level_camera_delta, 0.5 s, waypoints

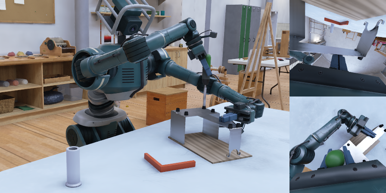R 272 186 1463, 47 88 -5, -9 -1 -100, 32. L 300 334 1259, -77 5 -63, 64 0 -77, 2. Base. Camera 465, 0 20 98, 100 -2 0

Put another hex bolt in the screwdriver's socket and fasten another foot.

R502462472500505500468 L500503500501500499498 B500500500
